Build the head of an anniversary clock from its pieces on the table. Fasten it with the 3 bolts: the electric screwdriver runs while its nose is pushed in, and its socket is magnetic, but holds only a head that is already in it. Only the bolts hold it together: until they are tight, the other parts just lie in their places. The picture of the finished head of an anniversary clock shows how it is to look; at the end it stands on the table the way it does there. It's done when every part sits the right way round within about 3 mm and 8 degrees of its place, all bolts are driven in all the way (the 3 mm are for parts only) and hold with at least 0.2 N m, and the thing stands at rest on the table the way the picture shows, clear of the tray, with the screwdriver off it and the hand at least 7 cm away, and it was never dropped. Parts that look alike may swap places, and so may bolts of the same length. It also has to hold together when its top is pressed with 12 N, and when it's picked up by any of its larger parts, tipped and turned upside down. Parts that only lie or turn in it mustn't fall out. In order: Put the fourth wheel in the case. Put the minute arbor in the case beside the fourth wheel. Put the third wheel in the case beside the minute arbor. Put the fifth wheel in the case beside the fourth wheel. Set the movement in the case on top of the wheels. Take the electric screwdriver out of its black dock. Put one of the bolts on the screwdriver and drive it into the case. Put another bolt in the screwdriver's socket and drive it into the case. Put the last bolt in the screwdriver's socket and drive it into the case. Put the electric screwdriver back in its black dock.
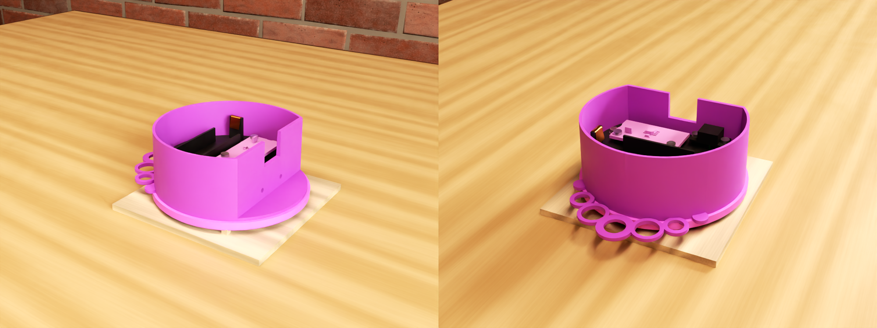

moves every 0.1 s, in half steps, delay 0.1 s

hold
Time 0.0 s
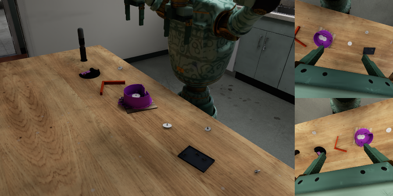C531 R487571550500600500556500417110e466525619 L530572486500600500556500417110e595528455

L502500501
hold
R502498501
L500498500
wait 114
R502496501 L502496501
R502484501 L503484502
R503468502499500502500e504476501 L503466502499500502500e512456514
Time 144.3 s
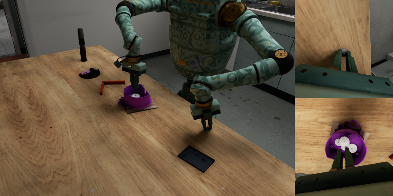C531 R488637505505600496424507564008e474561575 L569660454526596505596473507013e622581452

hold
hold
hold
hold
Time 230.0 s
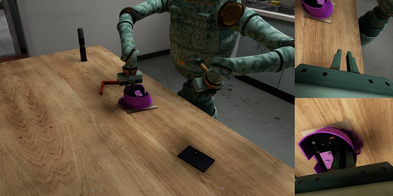C531 R482651504499600500406499465012e478569571 L553625463481582554594500534016e633573454

R502496501
R502488501
R499480502
R500470500
R504464498
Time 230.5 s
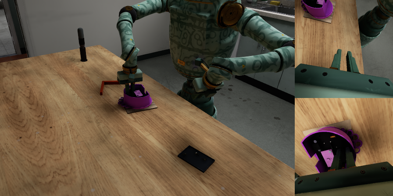C531 R482649504499600500406499465012e478568571 L553625463481582554594500534016e633573454

R515464491500500497500
R524468483500500497488
R537478473501500498500
R546488468
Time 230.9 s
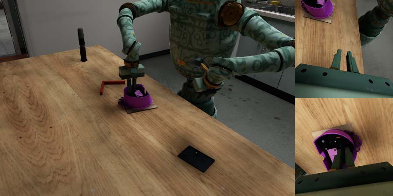C531 R485642501500600499406500465000e478563570 L553625463481582554594500534016e633573454

R551496464
R549502467
R538506474
R528508481
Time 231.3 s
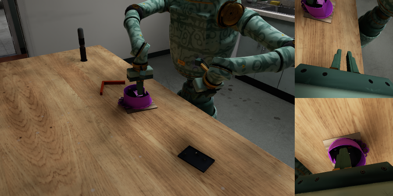C531 R495641494500600500406500465000e486564563 L553625463481582554594500534016e633573454

R516508490
R507508495
R501506498
R500504500
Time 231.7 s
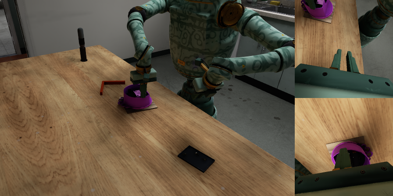C531 R498643492500600500406500465000e490566560 L553625463481582554594500534016e633573454

hold
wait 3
Re502494497
hold
hold
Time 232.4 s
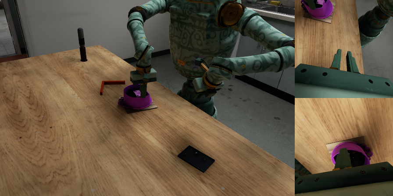C531 R498643492500600500406500465000e490565560 L553625463481582554594500534016e633573454

hold
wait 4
R502502501
R500498503
R498494506
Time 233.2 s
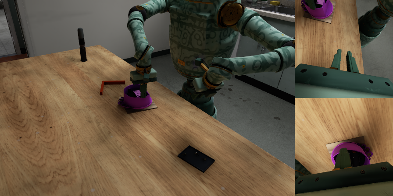C531 R498643492500600500406500465000e490565560 L553625463481582554594500534016e633573454

R496490512
R494492521
R490496525
R490506525
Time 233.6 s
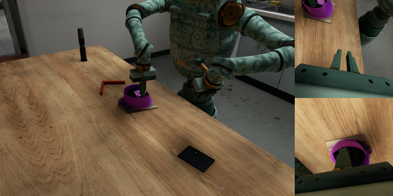C531 R497642495500600500406500465000e487563562 L553625463480582554594500534016e633573454

R491518524
R495530519
R497534510
R499532504
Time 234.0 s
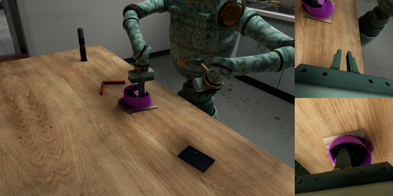C531 R495646499500600500406500465000e483564565 L553625463481582554594500534016e633573454

R500528503
R502520501
R500512500
R500504500
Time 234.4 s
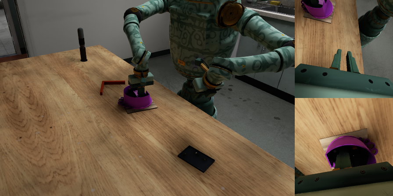C531 R495652499500600500406500465000e484568565 L553625463481582554594500534016e633573454

R500504500
hold
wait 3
Re501494498
hold
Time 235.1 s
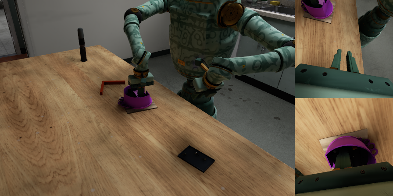C531 R495652499500600500406500465000e485569565 L553625463481582554594500534016e633573454

hold
hold
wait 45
R500498500
R502490501
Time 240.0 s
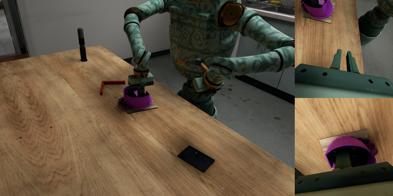C531 R495652499500600500406500465000e485568565 L553625463481582554594500534016e633573454

R502466501
R500436503
R499426502
R499436502
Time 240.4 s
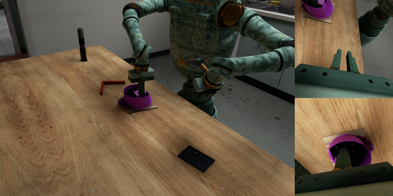C531 R495643499500600500406500465000e483563565 L553625463481582554594500534016e633573454

R500460500
hold
hold
hold
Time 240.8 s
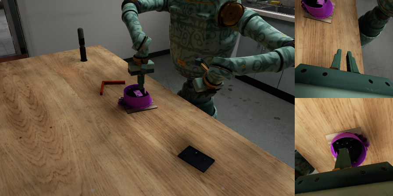C531 R495636499500600500406500465000e482557566 L553625463481582554594500534016e633573454

hold
B500498500
B500489500
B500478499
B500475499
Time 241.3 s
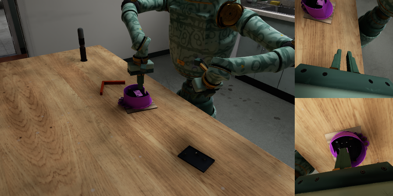C531 R494636501500600500406500465000e481557568 L552625465480582554594500534016e632573456

B500482499
hold
hold
hold
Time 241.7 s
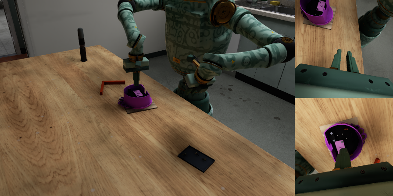C531 R490636507500600500406500465000e476557574 L548625471481582554594500534016e627573462

hold
hold
hold
hold
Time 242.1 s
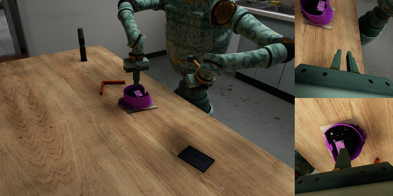C531 R490636507500600500406500465000e477557574 L548625471481582554594500534016e627573462

hold
hold
hold
hold
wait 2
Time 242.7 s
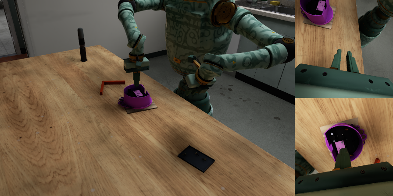C531 R490636507500600500406500465000e477557574 L548625471481582554594500534016e627573461

hold
R499498502500500500540
R495494509500502500540
R488488521500502500540
R476480537500506500522
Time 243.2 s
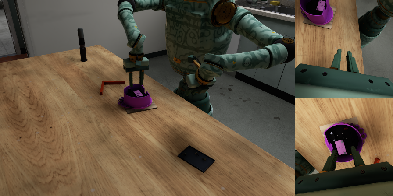C531 R489635508500600500406500466054e476556575 L548625471481582554594500534016e627573461

R463472553500508500500
R452464567500510500500
R445458579500512500500
R440458585501512498500
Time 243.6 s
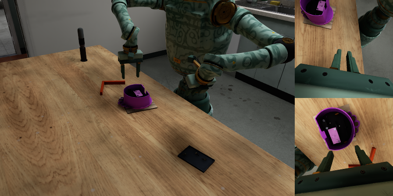C531 R481629520500600499404500472062e467551585 L548625471481582554594500534016e627573461

R440460588501512498500
R441464586501514498500
R443466588503514500500
R443468588503514500500
